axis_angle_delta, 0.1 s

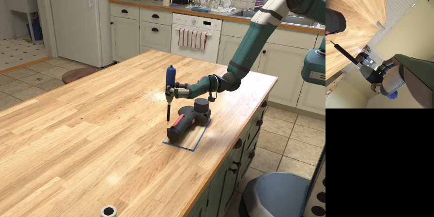R 535 560 230, 96 26 1, -26 96 1, 26, tips 15 24 124, 24 65 125, 7 66 125. Base. Camera 78 1395 653, 45 -76 -47, -85 -52 4

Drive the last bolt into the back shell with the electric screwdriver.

position: 0.0 0.0 0.1; gripper: 1.1; thumb: 0.2 2.9 -1.0; index: -0.2 -1.4 -0.4; middle: -0.1 -1.4 -0.6
